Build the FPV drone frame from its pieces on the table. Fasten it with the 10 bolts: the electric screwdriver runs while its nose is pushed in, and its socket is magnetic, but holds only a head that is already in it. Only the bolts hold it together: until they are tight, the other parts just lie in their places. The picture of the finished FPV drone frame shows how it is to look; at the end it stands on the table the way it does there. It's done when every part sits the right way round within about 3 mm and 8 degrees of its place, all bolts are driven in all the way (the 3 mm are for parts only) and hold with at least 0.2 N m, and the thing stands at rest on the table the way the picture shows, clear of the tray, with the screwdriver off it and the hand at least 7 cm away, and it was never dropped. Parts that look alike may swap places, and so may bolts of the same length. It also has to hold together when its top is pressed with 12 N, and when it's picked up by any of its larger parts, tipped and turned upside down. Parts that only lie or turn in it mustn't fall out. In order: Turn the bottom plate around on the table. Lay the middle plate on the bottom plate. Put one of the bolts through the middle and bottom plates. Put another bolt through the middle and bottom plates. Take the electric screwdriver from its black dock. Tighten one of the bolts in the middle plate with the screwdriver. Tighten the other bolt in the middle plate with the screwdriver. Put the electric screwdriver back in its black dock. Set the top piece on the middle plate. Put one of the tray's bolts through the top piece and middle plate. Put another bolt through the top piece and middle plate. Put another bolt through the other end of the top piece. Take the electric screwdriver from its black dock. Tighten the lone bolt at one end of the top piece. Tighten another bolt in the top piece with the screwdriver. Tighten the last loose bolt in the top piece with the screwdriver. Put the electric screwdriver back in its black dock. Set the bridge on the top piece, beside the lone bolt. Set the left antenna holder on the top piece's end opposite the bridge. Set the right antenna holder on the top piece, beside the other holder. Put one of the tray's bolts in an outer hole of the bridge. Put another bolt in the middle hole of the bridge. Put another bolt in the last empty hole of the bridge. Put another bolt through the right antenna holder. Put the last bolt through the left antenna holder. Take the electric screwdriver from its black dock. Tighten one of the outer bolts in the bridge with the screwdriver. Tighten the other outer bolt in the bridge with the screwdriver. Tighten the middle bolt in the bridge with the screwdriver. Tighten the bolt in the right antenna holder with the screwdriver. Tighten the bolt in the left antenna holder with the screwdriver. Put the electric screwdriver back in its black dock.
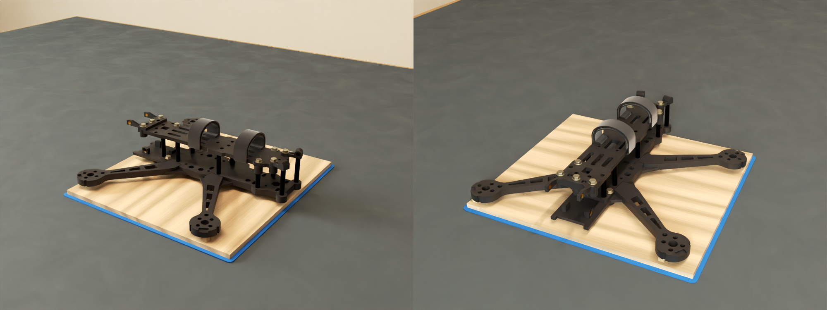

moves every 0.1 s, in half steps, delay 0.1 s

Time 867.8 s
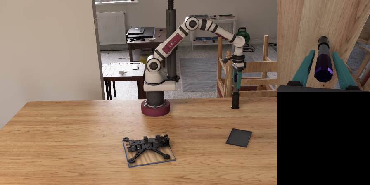C523 R626677673500600500487500599046

R500532500
R500520500500500500460
R500510500500500500460
R500504500500500500460
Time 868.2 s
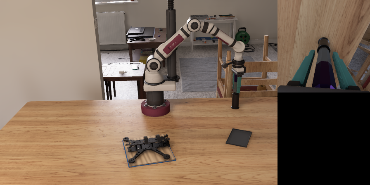C523 R626683673499600500487500599046

R500500500500500500460
R500498500500500500472
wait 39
R500494500
R500484500
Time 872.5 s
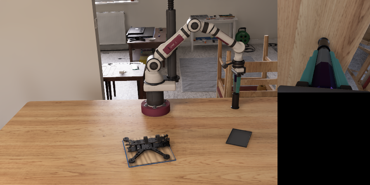C523 R626683673499600500487500599028

R500472500
R500458500
R500446500
R501438498
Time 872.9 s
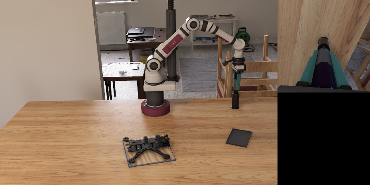C523 R626676673500600500487500599028

R501434496
R500436490500502500500
R498446474500508500500
R494460455500514500500
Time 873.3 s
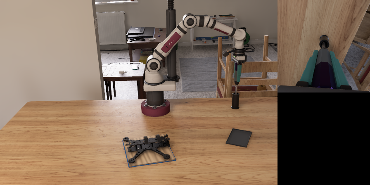C523 R626664672500600500488500599028

R490476433500518500500
R484488412499524502500
R481496403499526502500
R476498399499528502500
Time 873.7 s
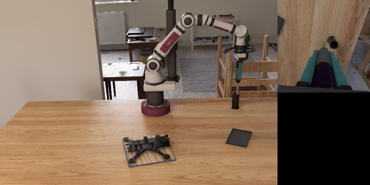C523 R623658656500600501503499600028

R471498401497530501500
R466498400497530501500
R461500401499530502500
R454500404500530500500
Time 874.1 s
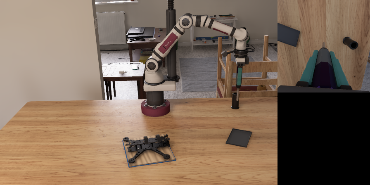C523 R617658635500600501524499597028

R450500406497530501500
R447498406497530501500
R443500409499528502500
R438500413499528502500
